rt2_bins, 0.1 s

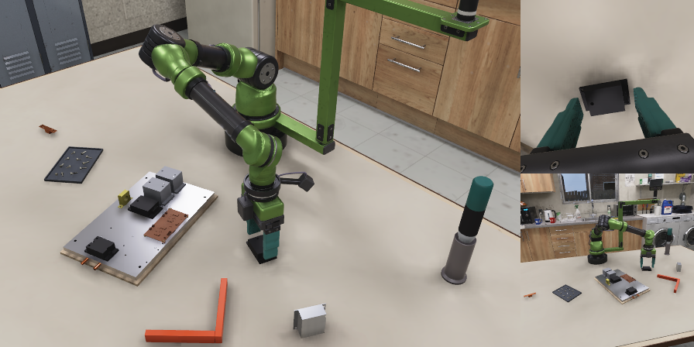R 273 325 34, 0 0 -100, 29 96 0, 69. Camera 781 890 757, -54 -60 -59, -74 67 0

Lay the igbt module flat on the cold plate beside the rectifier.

0 128 128 125 128 128 128 69
